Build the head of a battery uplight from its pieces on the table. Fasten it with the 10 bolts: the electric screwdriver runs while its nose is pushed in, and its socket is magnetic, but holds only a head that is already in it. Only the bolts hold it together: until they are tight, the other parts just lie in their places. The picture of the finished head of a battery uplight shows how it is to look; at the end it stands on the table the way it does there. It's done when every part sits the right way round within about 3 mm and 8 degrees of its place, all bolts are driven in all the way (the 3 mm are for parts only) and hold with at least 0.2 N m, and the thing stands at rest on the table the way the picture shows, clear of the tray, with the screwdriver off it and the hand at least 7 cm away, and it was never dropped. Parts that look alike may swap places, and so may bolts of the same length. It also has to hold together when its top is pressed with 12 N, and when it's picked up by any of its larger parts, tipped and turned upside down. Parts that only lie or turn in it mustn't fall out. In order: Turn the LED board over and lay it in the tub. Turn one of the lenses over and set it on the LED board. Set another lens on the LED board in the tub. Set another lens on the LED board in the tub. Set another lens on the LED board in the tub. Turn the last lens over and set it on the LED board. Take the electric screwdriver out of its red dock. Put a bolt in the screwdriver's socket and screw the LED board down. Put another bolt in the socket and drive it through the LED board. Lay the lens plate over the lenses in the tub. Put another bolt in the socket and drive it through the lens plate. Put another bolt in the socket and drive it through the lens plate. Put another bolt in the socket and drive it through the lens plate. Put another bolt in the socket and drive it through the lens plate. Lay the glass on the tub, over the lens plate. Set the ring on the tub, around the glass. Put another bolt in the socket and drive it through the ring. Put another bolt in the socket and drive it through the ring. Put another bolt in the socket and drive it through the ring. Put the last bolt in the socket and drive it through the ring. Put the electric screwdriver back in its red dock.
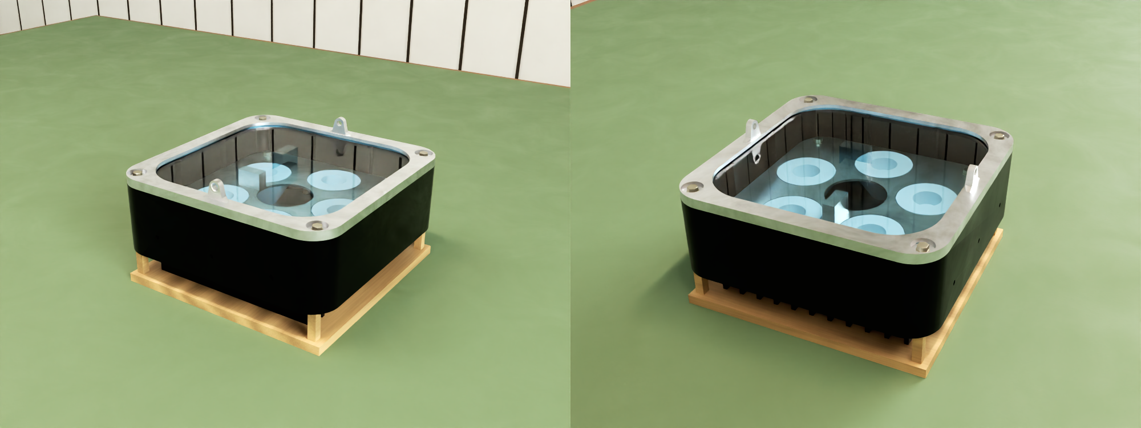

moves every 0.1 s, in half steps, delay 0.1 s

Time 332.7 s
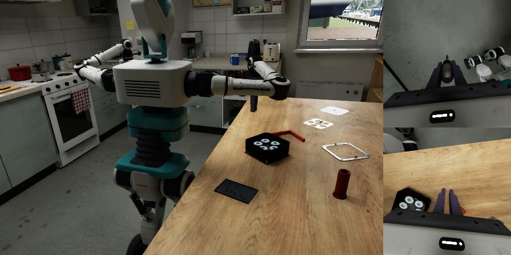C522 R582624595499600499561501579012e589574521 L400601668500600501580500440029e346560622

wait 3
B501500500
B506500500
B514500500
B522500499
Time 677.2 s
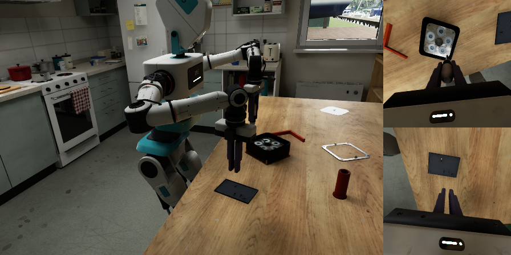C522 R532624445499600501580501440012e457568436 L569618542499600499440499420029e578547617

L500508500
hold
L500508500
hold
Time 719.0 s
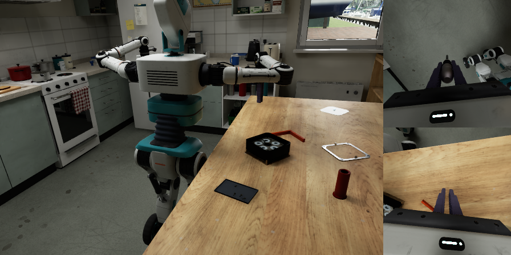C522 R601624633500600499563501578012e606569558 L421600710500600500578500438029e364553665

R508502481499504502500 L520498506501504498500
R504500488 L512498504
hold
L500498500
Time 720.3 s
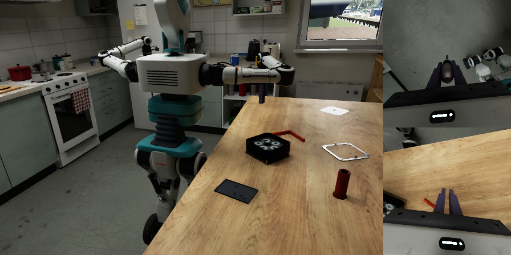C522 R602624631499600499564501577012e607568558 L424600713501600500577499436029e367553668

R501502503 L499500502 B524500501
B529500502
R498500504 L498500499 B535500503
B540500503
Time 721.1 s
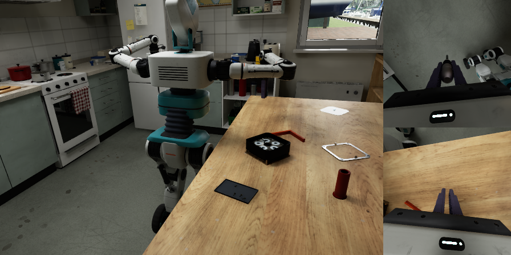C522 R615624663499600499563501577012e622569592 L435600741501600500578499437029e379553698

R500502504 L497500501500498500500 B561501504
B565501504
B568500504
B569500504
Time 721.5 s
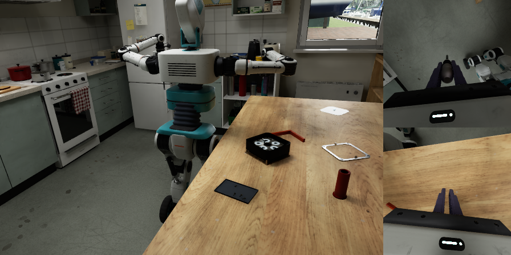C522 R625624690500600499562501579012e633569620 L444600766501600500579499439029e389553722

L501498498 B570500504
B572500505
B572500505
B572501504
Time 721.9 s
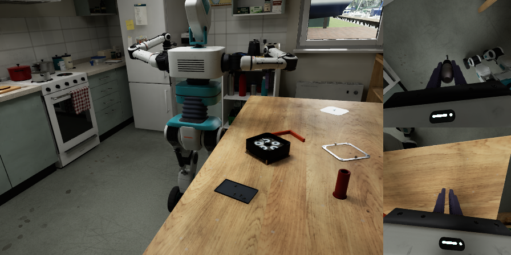C522 R636624721500600499560501580012e646569651 L454600794501600500580499440029e400553750

B572501504
B571500504
B569500504
B566500504
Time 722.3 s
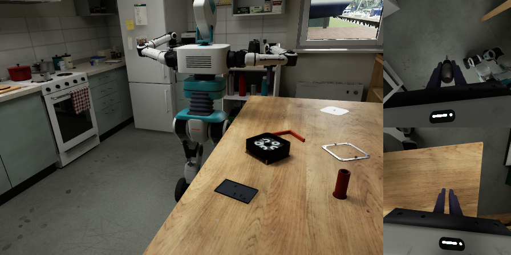C522 R647624752500600499560501580012e657569682 L465601823501600500581499441029e411553778

B563500504
B561500504
B558501504
L500498500 B553501503
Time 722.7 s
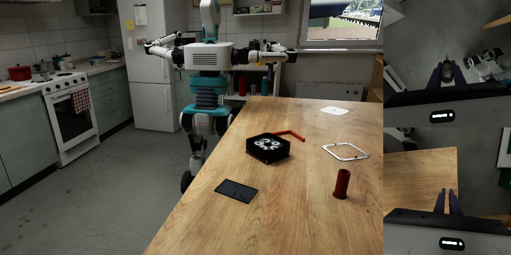C522 R657624780499600499559501581012e667569709 L473600848501600500582499442029e419553802

R499498497 L500498500 B548500503
R500498496 B544500503
L503498499 B539500503
R501500498 L502498501 B533500502
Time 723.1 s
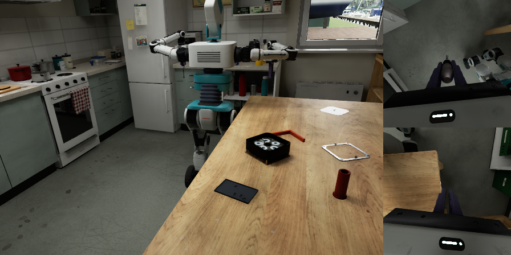C522 R663624800499600499558501582012e674569728 L479600868501600500582499443029e426553819

B528500501
R500500496500502500500 L501496498500502500500 B522500501
L503498499 B516500501
B510500501
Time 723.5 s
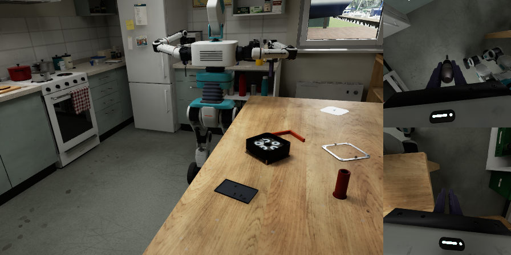C522 R667624812499600498558502581012e678569738 L483600878501600500582499443029e429553829

R502498496 B504500500
R504498493 L506498501 B500500493
R510498481500504500500 L519498508500504500500 B499500480
R517500464500508500500 L538498514500508500500 B500500466
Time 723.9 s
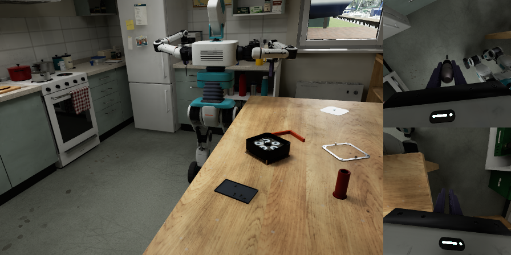C522 R669624810500600498559502580012e678568734 L487601881501600500581499441029e433552834

R521502452502510501500 L552498517502510501500 B501500453
R520502450502512501500 L553498515502512501500 B501500443
R515500451500510500500 L548496512500510500500 B500500435
R509500457500508500500 L542498507500508500500 B500500430
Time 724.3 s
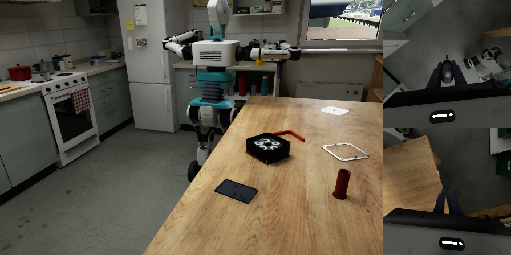C522 R680624779499600499577501564012e671566700 L519600889501600500565499424029e458550856

R505500469500506500500 L531498501502506501500 B500500427
R501500480499504502500 L520498501503504499500 B500500428
R499500493 L506498501501502498500 B500500431
R500500504 L493498501 B500500438
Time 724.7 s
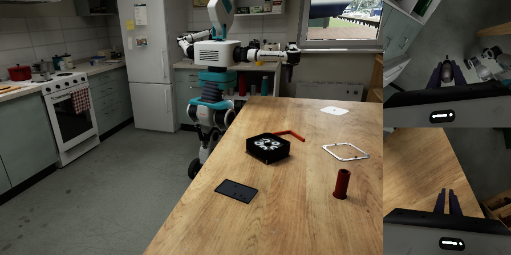C522 R684624741499600499591502542012e654566668 L557600890500600500543500410029e488549872

R501500519498496499500 L480498503500496500500 B500500447
R504498531498494499500 L468498505500492500500 B500500457
R505498541500492500500 L459498508498490499500 B500500470
R506500548500490500500 L451500510498490499500 B500500484
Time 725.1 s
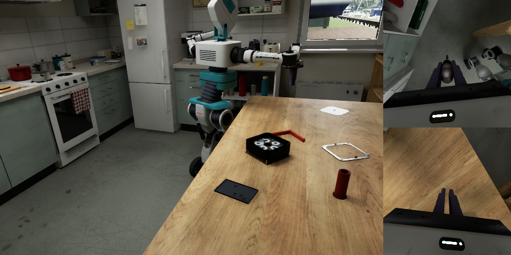C522 R682624724499600499595502531012e647567658 L573600887500600500532500405029e500551877

R506500556500488500500 L443500513500490500500
R506500553500490500500 L447498510500490500500
R505500537500492500500 L463498505500492500500
R502500517 L483498502
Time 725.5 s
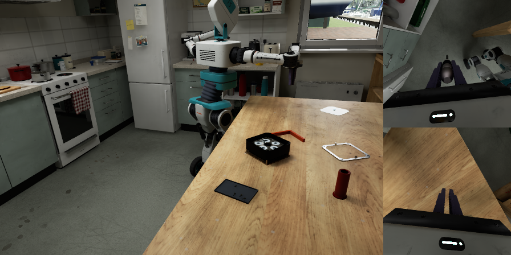C522 R683624733498600499593502537012e652569666 L564600889501600500538499407029e491553876

R501500507 L493498501
hold
hold
hold
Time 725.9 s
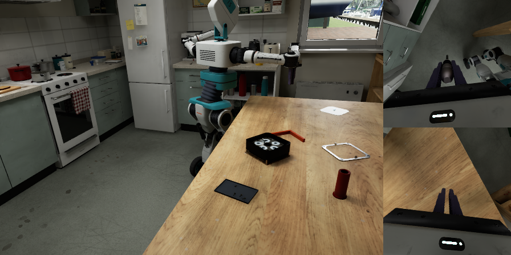C522 R683624735498600499592502538012e653569667 L563600889501600500539499408029e491554876

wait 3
R500498500 L500496500
Re502508501 Le503508499
Re503518504
Re503526504 Le506520501
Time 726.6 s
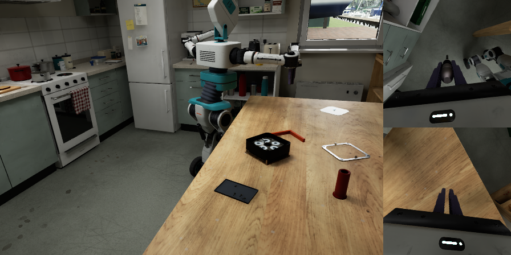C522 R683624735498600499593502538012e653571667 L563600889501600500539499408029e491555876

Re503526506 Le508520502
Re503526506 Le509522500
Re504524505 L500500500e507522499
R500500500
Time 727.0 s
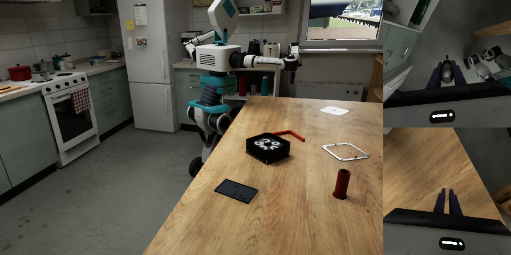C522 R683624735498600499592502538012e654577668 L563600889501600500539499408029e493560876

R500500500e503512504 Le504510500
hold
L500500500
hold
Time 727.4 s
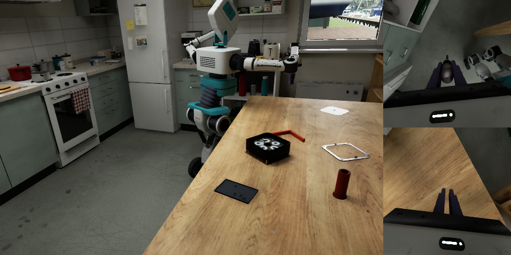C522 R683624735498600499592502538012e654578668 L563600889501600500538499408029e494561876

hold
hold
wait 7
R501500498500502500507
R507502492499508497500
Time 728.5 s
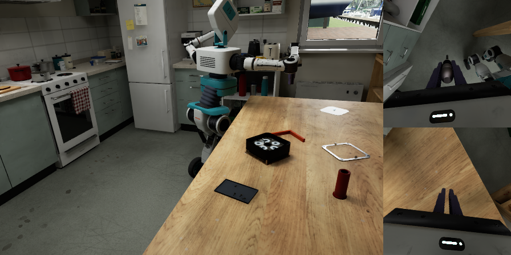C522 R683624735498600499593502537012e654578668 L563600889501600500539499408029e494561876

R515504485498520495513
R529508472499536490500
R541512461499552486507
R553514449499568481500
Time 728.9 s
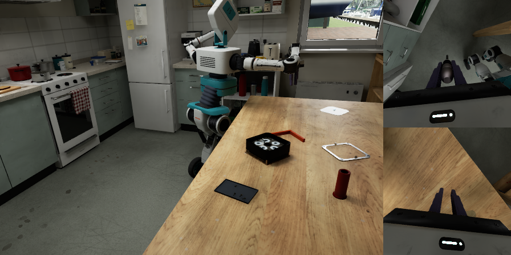C522 R689625729505600498599495512032e652578665 L563600889501600500539499408029e494561876

R563516438501578478507
R567518434504582475500
R567520431507582474506
R566520433510582473500
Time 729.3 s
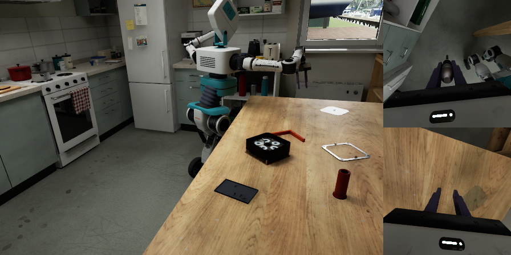C522 R703629714520598493586479453045e647578659 L563600889501600500539499408029e494561876

R565518435513582471507
R565518435517580468500
R566520433518578467506
R565520435522578467500
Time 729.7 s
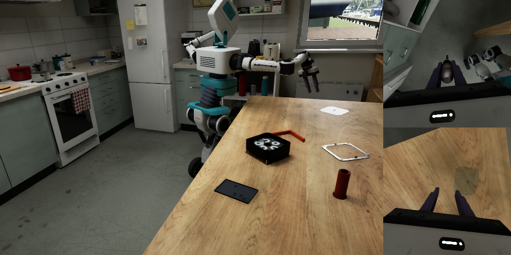C522 R717634699535593487536474410058e643578654 L563600889501600500539499408029e494561876

R565518438525576466500
R564518439525570466500
R563520443526562469500
R555524452523550474500
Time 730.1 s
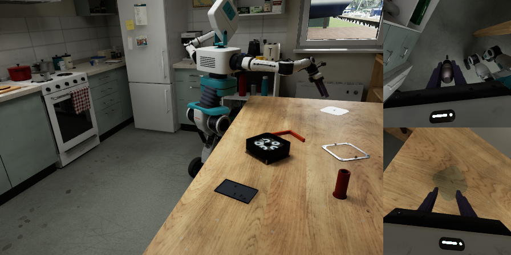C522 R730638686549585482480491403058e641578651 L563600889501600500539499408029e494561876

R548528462517536482505
R539530473508520489500
R531526485
R521520491
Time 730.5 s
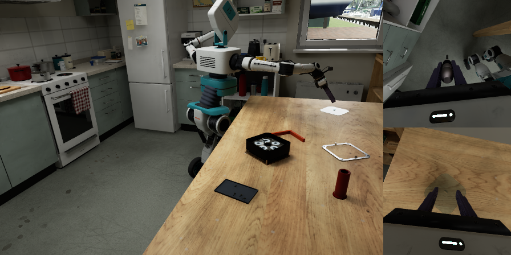C522 R739644679553582479462501408063e643580653 L563600889501600500539499408029e494561876

R514512496501500498497
R505506498
hold
R500500500
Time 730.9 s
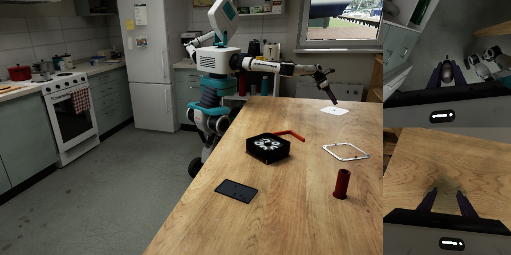C522 R741646679554582479462502408060e643581654 L563600889501600500539499408029e494561876

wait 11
R503500499
R509502496
R519502494
R530504491
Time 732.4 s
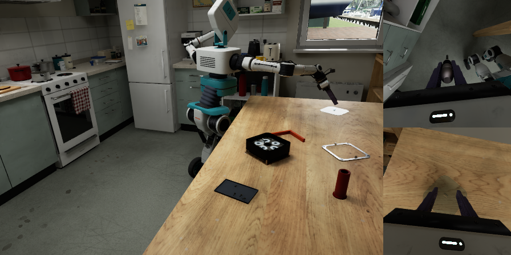C522 R742646678553582479462502408060e644582655 L563600889501600500539499408029e494561876

R540506485e521504525
R550506479
R557508478
R557512478
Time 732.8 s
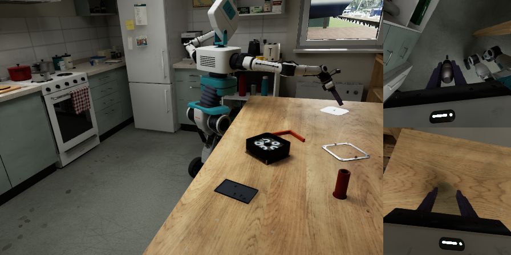C522 R752648675553582480462502408060e650584662 L563600889501600500539500408029e493561876

R554510479498500499500
R546512482
R534518484
R522524489
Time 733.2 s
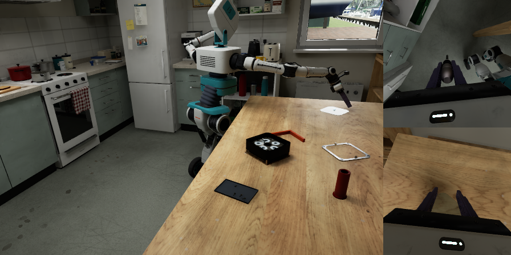C522 R763651671553582479462501408060e656587673 L563600889501600500539500408029e493561876

R513526493
R504528497
R499526497
R500522500
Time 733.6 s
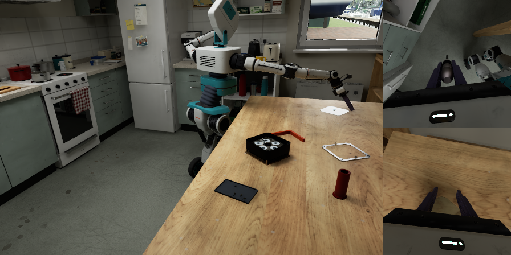C522 R765657669553582479462501408060e657590677 L563600889501600500539499408029e493561876

R502516501
R501510498
R499506497
R500502500
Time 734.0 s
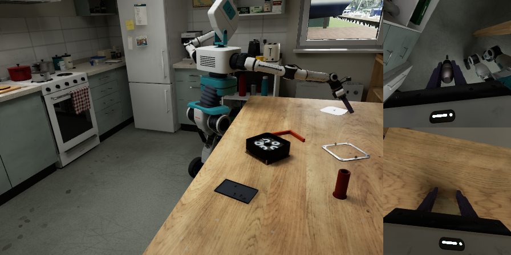C522 R765660669553582479462501408060e657591678 L563600889501600500539499408029e493561876

hold
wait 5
R497502501
R494502503
R490502506
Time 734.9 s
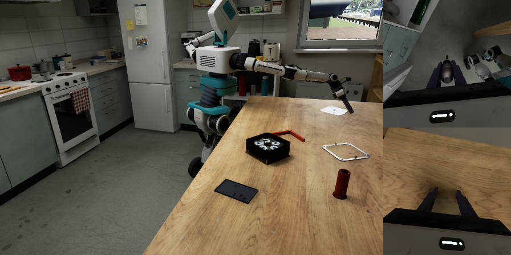C522 R765660669554582479462501408060e656591677 L563600889501600500539499408029e493561876

R485502508
R481502510
R473502513
R466502513
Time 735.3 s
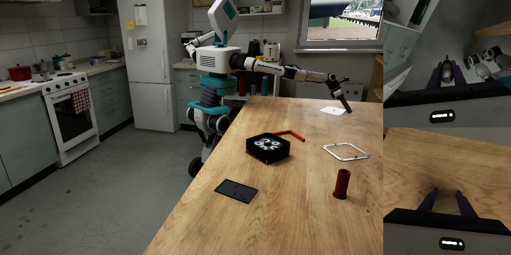C522 R761660671554582479462501408060e654590671 L563600889501600500539499408029e493561876

R462502516
R457502517
R454502518
R457502517
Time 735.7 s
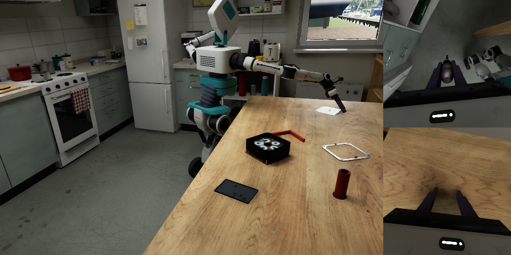C522 R753660675554582479462501408060e649587663 L563600889501600500539499408029e493561876

R457502517
R457502517
R462500516
R471496512
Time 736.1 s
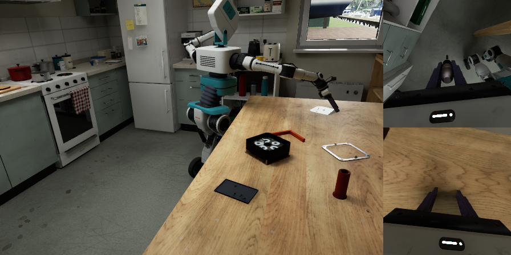C522 R743659679554581479462501408060e646584657 L563600889501600500539499408029e493561876

R479488509
R486478506
R488468505
R486466506
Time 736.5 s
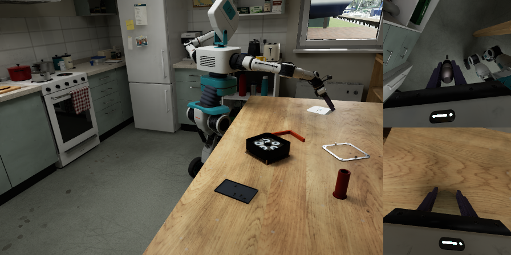C522 R739656681554582479462501408060e644582655 L563600889501600500539499408029e493561876

R476466510
R464472512
R455478517
R448484520
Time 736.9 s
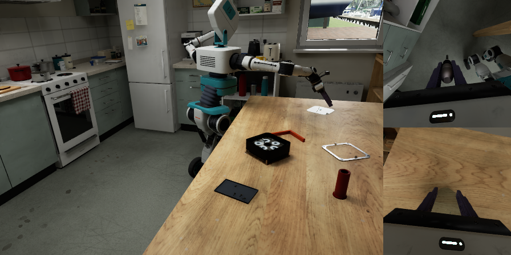C522 R732649683554582479462501408060e640578651 L563600889501600500539500408029e493561876

R447488522
R453490520
R463492514
R475496509
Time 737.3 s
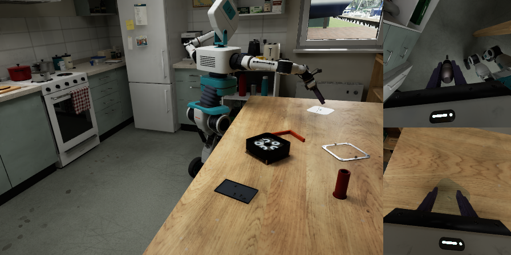C522 R722646687554582479462501407060e637576648 L563600889501600500539499408029e493561876

R486498504
hold
R499500502
hold
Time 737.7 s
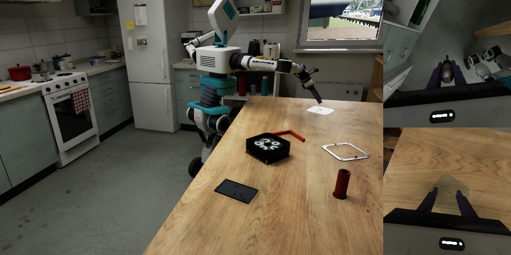C522 R719646688554582479462501408060e637575648 L563600889501600500539499408029e493561876

hold
hold
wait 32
R501500498502500501490
R501504498506504506500
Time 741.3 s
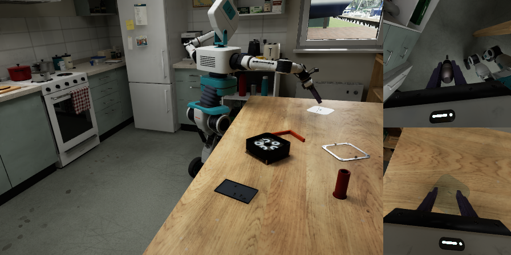C522 R719646688553582479462502408060e637575648 L563600889501600500539499408029e493561876

R500506496509510512481
R501512494516518520500
R501518489523526528472
R503522490528532536500
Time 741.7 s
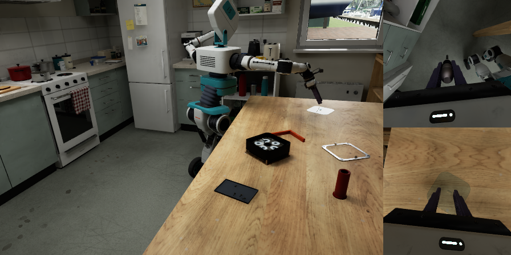C522 R719649687538591484449506414032e639577650 L563600889501600500539499408029e493561876

R503520490530536541500
R502516492527534539500
R499512493521530532500
R498508495513522523500
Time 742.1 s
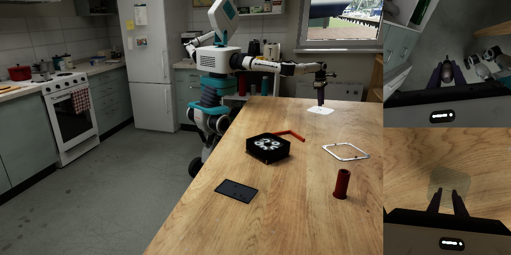C522 R720652685508600498428504431032e647582658 L563600889501600500539500408029e493561876

R500504496506512514500
R501502498502506505500
hold
R501500498500500500500
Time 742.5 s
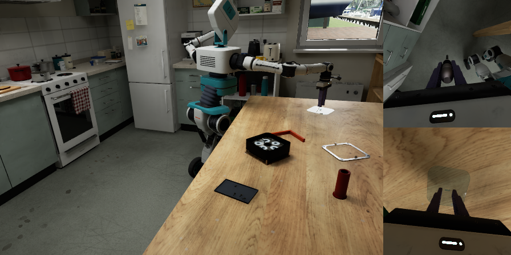C522 R720653685501600501424501436032e649584662 L563600889501600500539499408029e493561876

hold
hold
hold
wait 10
R500504500
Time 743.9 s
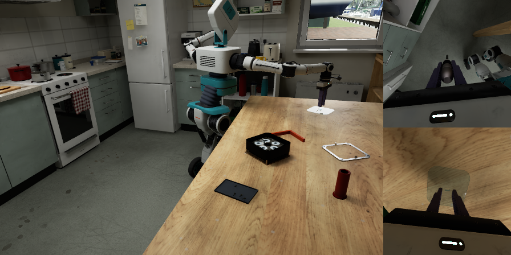C522 R720653685501600501424501435032e649584662 L563600889501600500539499408029e493561876

R500508500
R498514499
R498522499498500499500
R500524500
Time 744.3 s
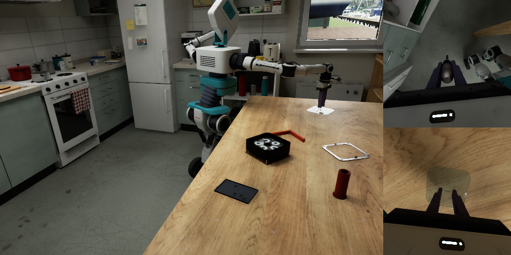C522 R720656685501600500424501435032e649584662 L563600889501600500539499408029e493561876

R500520500
R500516500
R500510500
R500506500
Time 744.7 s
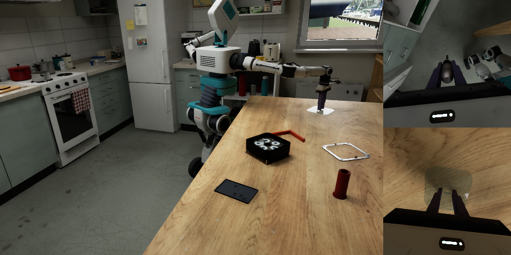C522 R720659685501600500424501435032e649585662 L563600889501600500539499408029e493561876

R500502500
hold
R500500500500500500468
hold
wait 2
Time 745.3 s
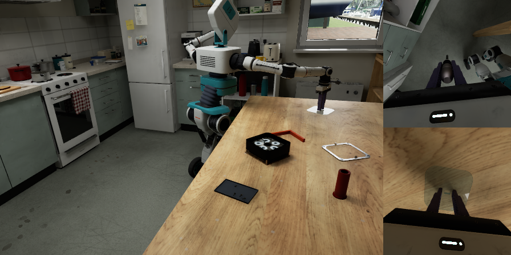C522 R720660685501600500424501435022e649586662 L563600889501600500539499408029e493561876

hold
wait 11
R500496500
R500492500
R500478500
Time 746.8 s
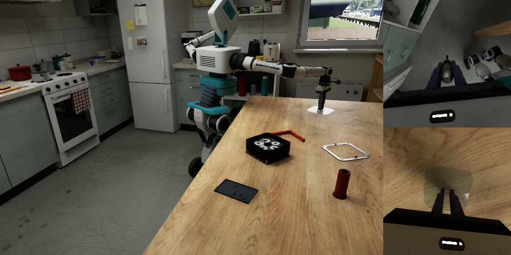C522 R720659685501600500424501435017e649585662 L563600889501600500539500408029e493561876

R502462501
R502442501
R501426498
R499420497
